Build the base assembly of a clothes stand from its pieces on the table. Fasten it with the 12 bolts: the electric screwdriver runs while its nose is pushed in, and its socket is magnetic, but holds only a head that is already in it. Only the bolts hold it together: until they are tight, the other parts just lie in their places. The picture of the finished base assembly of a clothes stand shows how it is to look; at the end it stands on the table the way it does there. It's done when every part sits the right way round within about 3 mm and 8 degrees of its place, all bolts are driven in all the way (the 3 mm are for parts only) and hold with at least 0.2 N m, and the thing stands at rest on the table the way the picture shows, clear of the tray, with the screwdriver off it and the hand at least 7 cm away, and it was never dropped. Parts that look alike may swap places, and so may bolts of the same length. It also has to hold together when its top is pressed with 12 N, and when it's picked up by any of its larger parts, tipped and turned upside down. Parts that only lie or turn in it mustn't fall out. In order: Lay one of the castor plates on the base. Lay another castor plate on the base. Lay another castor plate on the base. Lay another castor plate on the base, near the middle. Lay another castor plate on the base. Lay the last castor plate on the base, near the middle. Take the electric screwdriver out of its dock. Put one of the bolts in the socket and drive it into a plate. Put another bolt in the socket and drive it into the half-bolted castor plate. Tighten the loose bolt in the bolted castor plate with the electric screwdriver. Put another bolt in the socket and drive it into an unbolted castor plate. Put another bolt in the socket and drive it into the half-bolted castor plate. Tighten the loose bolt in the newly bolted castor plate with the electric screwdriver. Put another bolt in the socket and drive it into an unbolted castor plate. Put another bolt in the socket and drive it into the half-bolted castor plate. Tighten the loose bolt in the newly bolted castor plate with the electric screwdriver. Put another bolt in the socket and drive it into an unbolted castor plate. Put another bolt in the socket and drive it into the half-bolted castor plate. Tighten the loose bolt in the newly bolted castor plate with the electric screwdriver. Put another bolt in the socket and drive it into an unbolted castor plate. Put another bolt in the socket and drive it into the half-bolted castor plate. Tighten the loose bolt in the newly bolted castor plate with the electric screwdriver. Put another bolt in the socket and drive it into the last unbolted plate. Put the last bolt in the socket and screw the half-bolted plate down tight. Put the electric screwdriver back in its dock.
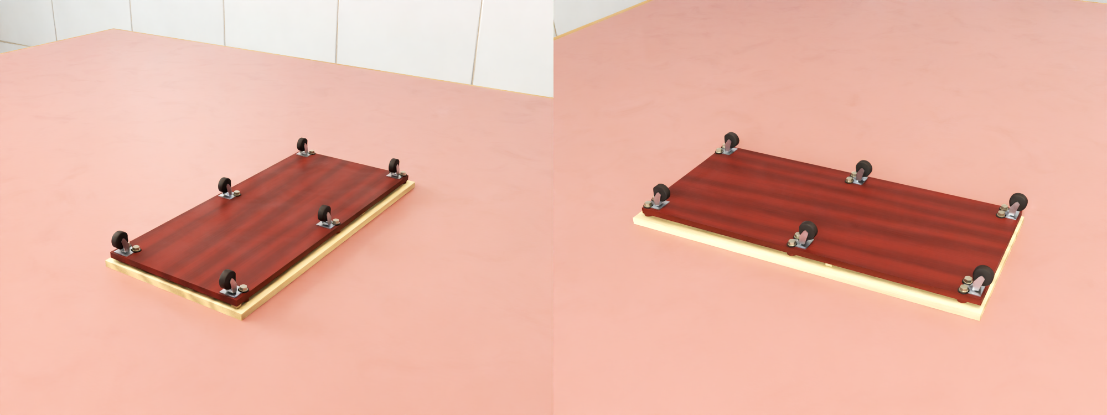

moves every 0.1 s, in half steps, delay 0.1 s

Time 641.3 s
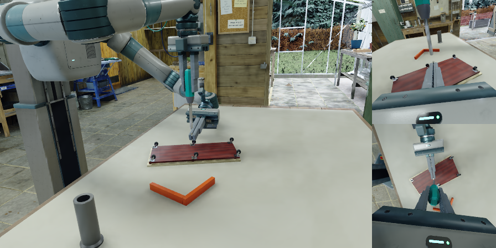C518 R502545466500600500581500442028e447489402 L502587467469526409405499532002e481556602

hold
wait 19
R498498501
R498502501
R498506501
R498510501
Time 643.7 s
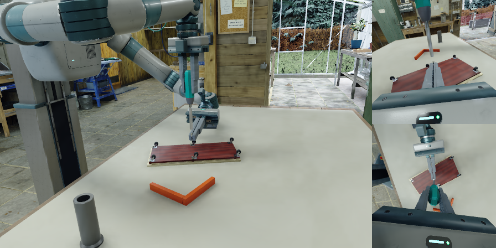C518 R502546466500600500581500442028e447490402 L502587467469526409405499532002e481556601

R498510501
R497508503
R497508503
R499506504
R499506504
